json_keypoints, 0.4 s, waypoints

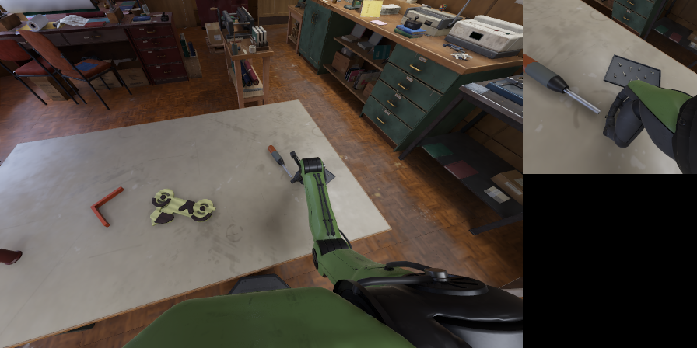R 562 -200 771, 7 46 -89, 49 -79 -37, 0, tips 18 40 106, 19 53 107, 7 45 64, -10 42 57. Base. Head -5 54. Camera 123 -7 1458, 59 -5 -81, -9 -100 0
{"arm": {"points": [554.2, -254.5, 877.5, 557.6, -191.7, 774.9, 567.4, -207.5, 767.4], "thumb": [18.3, 40.4, 105.8], "index": [19.5, 53.4, 107.3], "middle": [6.7, 44.6, 64.1], "ring": [-9.8, 42.2, 57.2]}, "base": [0.0, 0.0, 0.000], "head": [-0.086, 0.941]}

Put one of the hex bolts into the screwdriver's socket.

{"arm": {"points": [550.0, -256.1, 877.8, 553.2, -193.8, 774.8, 563.0, -209.6, 767.4], "thumb": [18.0, 43.4, 103.9], "index": [20.0, 50.1, 105.4], "middle": [6.6, 44.6, 64.0], "ring": [-9.8, 41.9, 57.4]}}
